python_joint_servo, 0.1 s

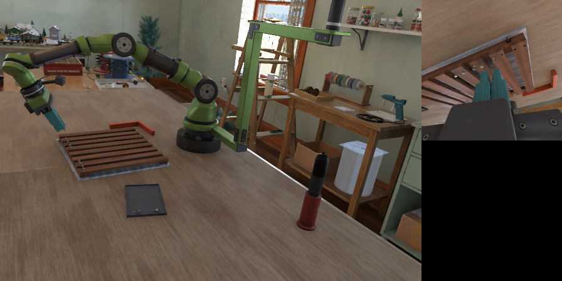R joints 13 60 10 50 -54 124 -38, 471 -87 80, -49 2 -87, -16 -98 7, 6. Camera 584 1042 476, -49 -80 -36, -87 48 11
arm.servo_j([0.227, 1.051, 0.175, 0.864, -0.949, 2.169, -0.659])
arm.gripper.move(0.006)

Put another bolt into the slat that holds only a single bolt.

arm.servo_j([0.250, 1.199, 0.129, 0.632, -1.036, 2.384, -0.908])
arm.gripper.move(0.000)
